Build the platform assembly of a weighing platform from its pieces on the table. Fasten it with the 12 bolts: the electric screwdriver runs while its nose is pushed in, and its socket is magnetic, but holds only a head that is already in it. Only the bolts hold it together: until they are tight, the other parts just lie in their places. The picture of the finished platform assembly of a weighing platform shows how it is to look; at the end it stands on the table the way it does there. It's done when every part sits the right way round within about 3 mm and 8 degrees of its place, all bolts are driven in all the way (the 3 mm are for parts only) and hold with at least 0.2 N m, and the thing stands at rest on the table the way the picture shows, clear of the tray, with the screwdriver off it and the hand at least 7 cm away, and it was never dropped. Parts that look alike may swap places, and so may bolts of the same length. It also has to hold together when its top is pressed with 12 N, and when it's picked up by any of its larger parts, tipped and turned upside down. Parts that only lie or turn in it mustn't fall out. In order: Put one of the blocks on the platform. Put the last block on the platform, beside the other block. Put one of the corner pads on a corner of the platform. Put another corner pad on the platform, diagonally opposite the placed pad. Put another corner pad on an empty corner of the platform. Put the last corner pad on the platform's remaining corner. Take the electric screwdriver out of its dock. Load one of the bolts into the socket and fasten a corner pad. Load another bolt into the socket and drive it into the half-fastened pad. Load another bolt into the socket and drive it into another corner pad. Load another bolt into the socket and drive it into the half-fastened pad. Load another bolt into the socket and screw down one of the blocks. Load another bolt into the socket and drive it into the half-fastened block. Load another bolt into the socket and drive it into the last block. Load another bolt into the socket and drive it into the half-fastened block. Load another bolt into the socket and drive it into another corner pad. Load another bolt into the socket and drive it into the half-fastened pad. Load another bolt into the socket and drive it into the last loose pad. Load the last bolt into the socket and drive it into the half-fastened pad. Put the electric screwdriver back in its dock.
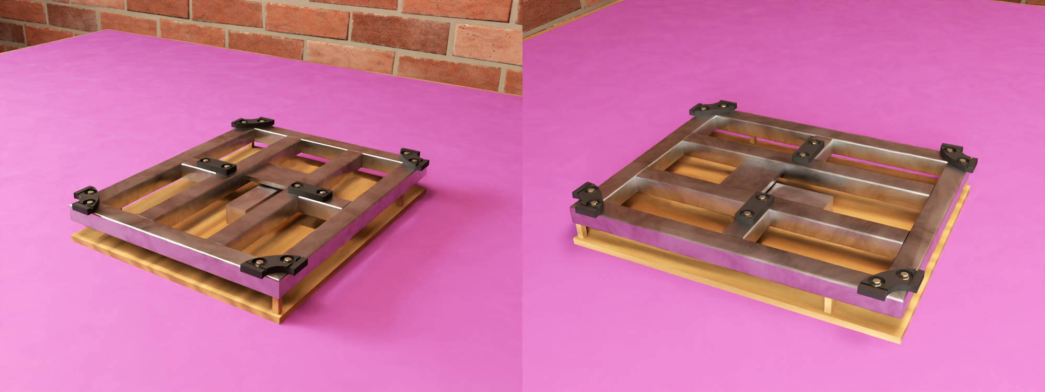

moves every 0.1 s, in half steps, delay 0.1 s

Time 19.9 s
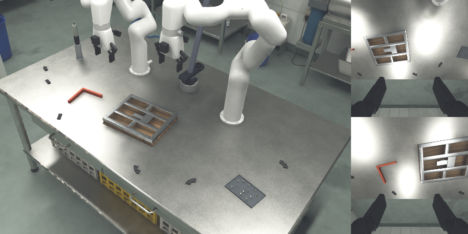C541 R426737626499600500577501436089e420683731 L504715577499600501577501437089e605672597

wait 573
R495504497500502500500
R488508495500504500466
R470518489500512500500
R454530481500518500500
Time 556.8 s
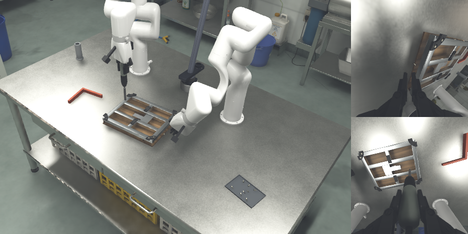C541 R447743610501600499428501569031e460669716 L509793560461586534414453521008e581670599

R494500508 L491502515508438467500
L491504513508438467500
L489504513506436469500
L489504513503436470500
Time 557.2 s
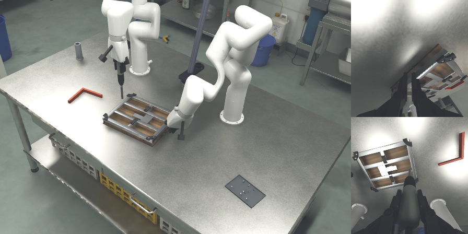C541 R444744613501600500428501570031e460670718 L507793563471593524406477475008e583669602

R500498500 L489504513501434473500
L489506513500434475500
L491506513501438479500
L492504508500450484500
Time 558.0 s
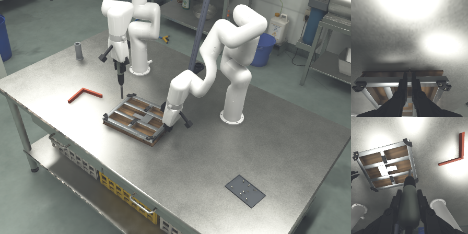C541 R444744613501600500428501570031e460670718 L503795567487599509448501415008e581670604

L500498500500500500500
L500500500
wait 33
L500502500
L498508501
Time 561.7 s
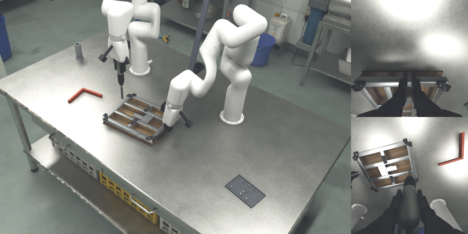C541 R444744613501600499428501570031e460670718 L503795567487599509448501414008e581670604

L499514502
L497518503
L497520503
L495520503
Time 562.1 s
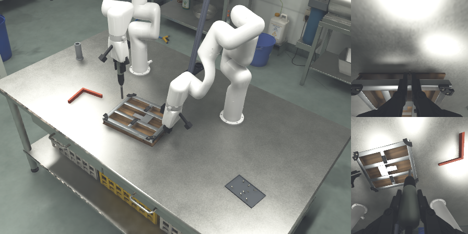C541 R444744613501600499428501570031e460670718 L503798567487599509448501415008e578670602

L495520503
L497518503
L496514501
L498512501
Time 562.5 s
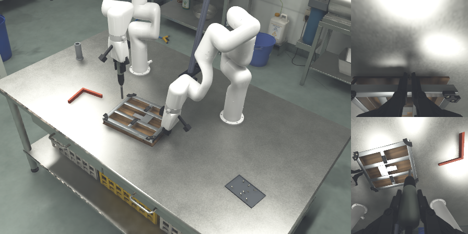C541 R444744613501600499428501570031e460670718 L502802568487599509448501414008e574671601

L498510501
L498510501
L496508501
L499508502
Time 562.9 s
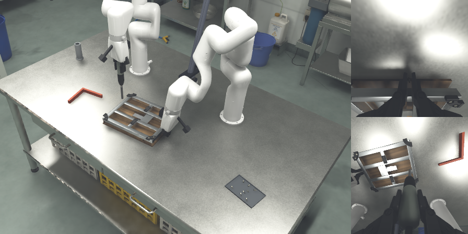C541 R444744613501600499428501570031e460670718 L501805568487599509448501414008e571671599

L498506501
L500504500
L500502500
hold
hold
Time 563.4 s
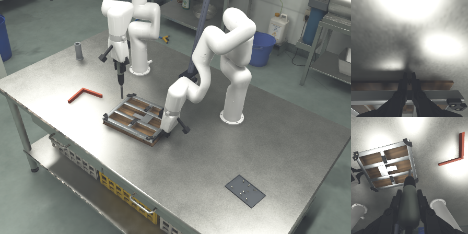C541 R444744613501600499428501570031e460670718 L501806568487599509448501414008e570672599

hold
hold
L500500500500500500492
hold
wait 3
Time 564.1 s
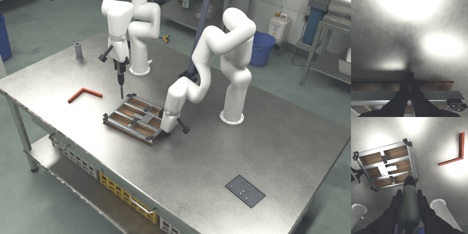C541 R444744613501600499428501570031e460670718 L501806568487599509448501414002e569672599

hold
hold
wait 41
L501498498
hold
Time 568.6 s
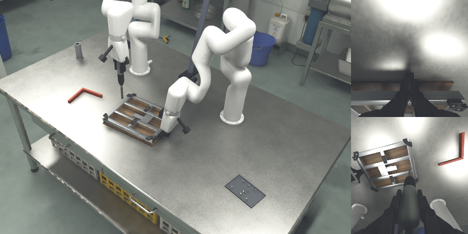C541 R444744613501600499428501570031e460670718 L501806568487599509448501414001e569672599

L505496497
L509492496
L513484493
L514474492
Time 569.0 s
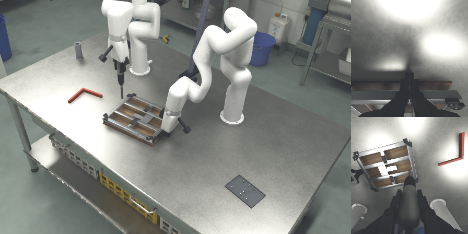C541 R444744613501600499428501570031e460670718 L502805567487599509448501414001e571671599

L513464488
L512460484500504500500
L510464475499514504500
L504470466496528509500
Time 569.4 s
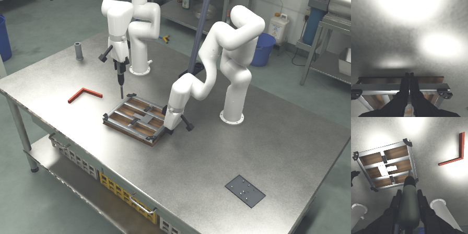C541 R444744613501600500428501570031e460670718 L505798565487599509447500415001e579670603

L498478451494544516500
L492486444490556523500
L493492442486562524500
L490492438482566527500
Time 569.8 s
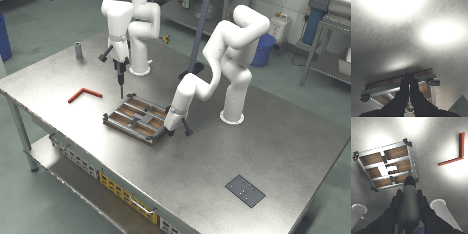C541 R444744613501600499428501570031e460670718 L505793555478597510425489435001e581670602

L496494443480564526500
L500496446478564526500
L504496451475564529500
L507498457472562528500
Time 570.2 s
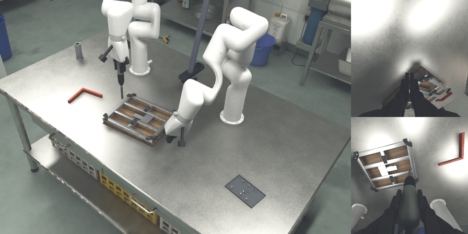C541 R444744613501600499428501570031e460670718 L504791543464593510408466481001e578670598

L515500463470562528500
L519500470468560529500
L528506480466558528500
L532506488464558528500
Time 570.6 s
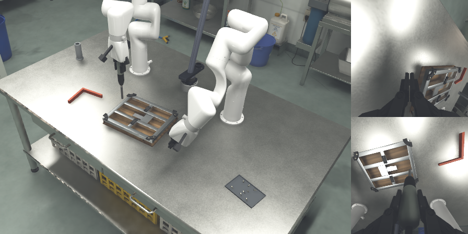C541 R444744613501600499428501570031e460670718 L507791535449585511420448531001e576671595

L541508491462556529500
L547510496458554530500
L550512503458550530500
L556514510456550530500
